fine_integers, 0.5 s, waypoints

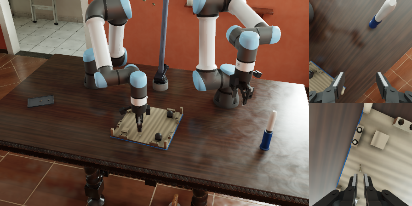R 510 16 70, 0 0 -100, -96 -29 -1, 12. L 469 469 296, -1 0 -100, 77 64 -1, 63. Camera 1724 401 1075, -80 -20 -56, -25 97 1
51049,1577,7027,-25207,18675,-39,1229,46910,46865,29558,-13284,-28373,37,6274

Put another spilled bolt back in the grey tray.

51098,1511,6546,-25207,18664,-47,1229,46904,46880,29564,-13284,-28374,38,6274
